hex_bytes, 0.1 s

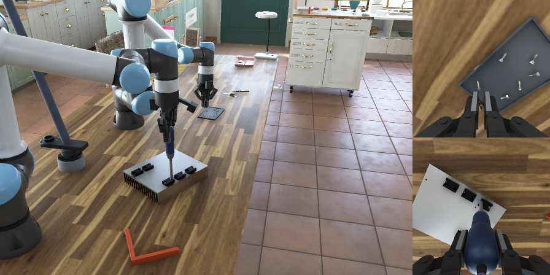R -122 545 1094, -1 100 -1, -22 -2 -97, 34. L -6 711 1769, -3 99 -15, 92 9 38, 6. Camera 781, 0 46 89, 100 0 0

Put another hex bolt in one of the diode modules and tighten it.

800801800800800800B7473F70B82F86B7D56FDF4D
